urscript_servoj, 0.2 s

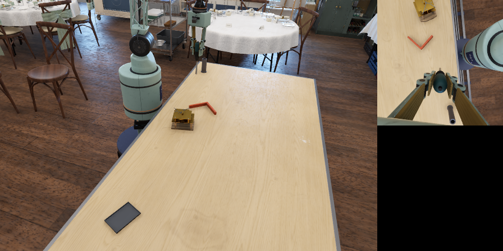R joints 11 0 142 -3 39 121, 388 -79 290, -1 -4 -100, -78 63 -1, 35. Torso joints 50. Base. Camera 167 -1660 867, 9 80 -59, 100 -9 2
servoj([0.1838, -0.0079, 2.4790, -0.0567, 0.6731, 2.1185])
rq_move(204)
set_torso([0.050])
set_base([0.000, 0.000, 0.0000])

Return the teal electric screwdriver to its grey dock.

servoj([0.1004, -0.0005, 2.4639, 0.0134, 0.6820, 2.1462])
rq_move(254)
